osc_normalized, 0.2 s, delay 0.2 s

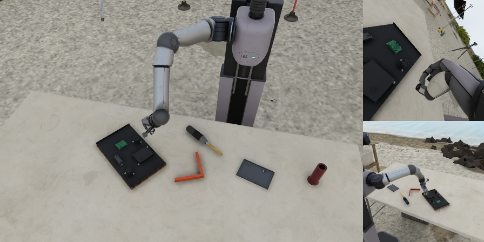R 456 -401 100, 2 0 -100, -63 -77 -1, 0, tips 15 33 87, 17 42 88, 5 37 59, -8 34 53. Base. Camera 1225 -64 1125, -64 -15 -76, -21 98 -1

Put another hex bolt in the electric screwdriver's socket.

[0.094, 0.145, -0.038, 0.018, -0.169, -0.184, 0.95, 0.000, 0.000, 0.000, 0.000, 0.000, 0.000, 0.000, 0.000, 0.000, 0.000, 0.000, 0.000, 0.000, 0.000, 0.000]
